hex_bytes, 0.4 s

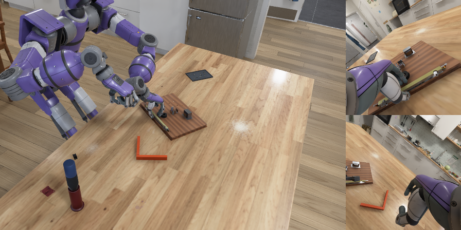R -132 686 913, 1 100 0, 97 -1 -26, 19, tips 17 23 106, 17 71 108, 6 43 74, -10 40 66. L -15 924 1176, 3 100 -5, -82 0 -57, 25, tips 15 -27 124, 24 -66 125, 6 -69 126, -10 -40 65. Base. Camera 1717, 5 62 79, 100 -8 0

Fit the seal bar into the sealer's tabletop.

800800800800800800CD280080080080080080080080080080080080080E8006CE800800800BE88008008008008137FF8008197FD80080180C800800800
